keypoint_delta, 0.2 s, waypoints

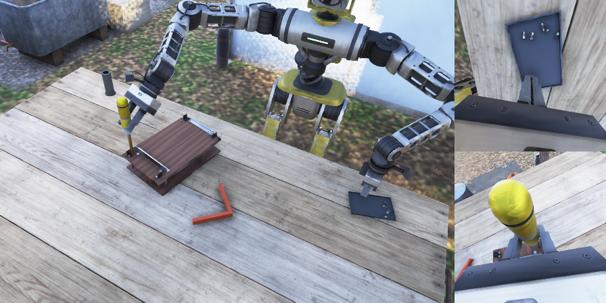R -285 710 831, -53 64 -56, -73 0 69, 33. L 524 879 728, 0 100 0, -55 0 -83, 2. Base. Camera 921, 4 70 71, 100 -6 0

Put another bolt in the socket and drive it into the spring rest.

R500501500493500506507500493 L500500500502500504497500496 B500500500
